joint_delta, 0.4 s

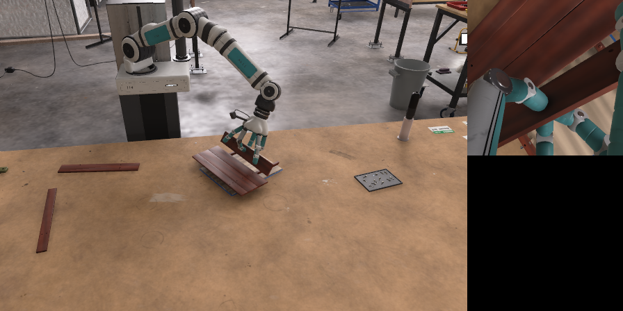R joints -49 58 66 -30 68 -54, 567 407 73, 24 -41 -88, -39 79 -47, 5, tips 0 -10 132, 97 -31 141, 7 9 133, -7 8 133, -97 -32 141. Torso joints 635. Base. Camera 1744 202 864, -82 11 -56, 14 99 0

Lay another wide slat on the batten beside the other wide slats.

R530458533578456686495t500504497i493502504m496496496r503496496l508502504 B500500500
